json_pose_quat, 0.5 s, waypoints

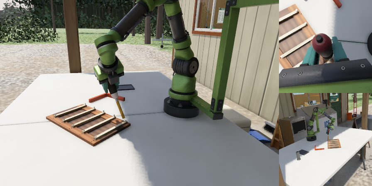R 333 45 150, -9 -61 -79, -94 -21 27, 34. Camera 393 787 382, -22 -92 -33, -97 22 2
{"arm": {"position": [0.333, 0.045, 0.150], "rotation": [0.289, 0.763, -0.558, 0.150], "gripper": 0.034}}

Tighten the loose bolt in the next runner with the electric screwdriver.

{"arm": {"position": [0.332, 0.031, 0.176], "rotation": [0.220, 0.784, -0.452, 0.365], "gripper": 0.025}}
